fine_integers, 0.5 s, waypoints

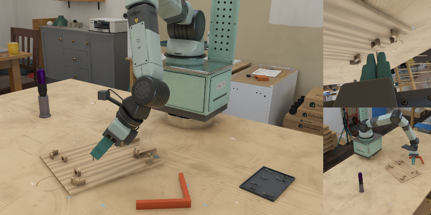R 542 34 85, 30 -55 -78, 88 47 1, 6. Camera 1094 613 485, -78 -53 -33, -57 82 2
54155,3351,8518,13035,21505,-4473,617

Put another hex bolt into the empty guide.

55026,2080,6954,12414,21139,-4700,17
